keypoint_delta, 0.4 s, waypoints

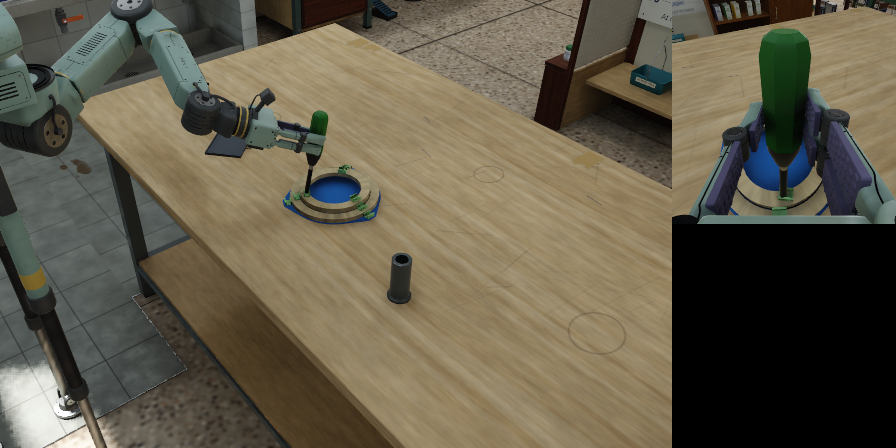R -50 755 1247, 91 36 19, 20 2 -98, 33. Base. Camera 927, 0 62 78, 100 0 0

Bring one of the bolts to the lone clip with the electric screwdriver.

R499501500504498488499498513 B500500500
